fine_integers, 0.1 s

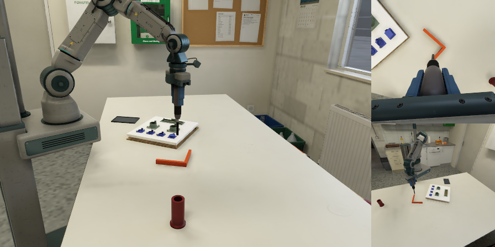R 411 -340 270, 0 -1 -100, -8 -100 1, 34. Base. Camera -253 -1186 569, 60 72 -34, 77 -64 2
41127,-34011,27003,31341,-1181,21,3439,0,0,0

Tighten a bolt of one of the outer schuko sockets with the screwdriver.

43539,-29280,26519,31384,-2007,-13,2439,-2,2,0
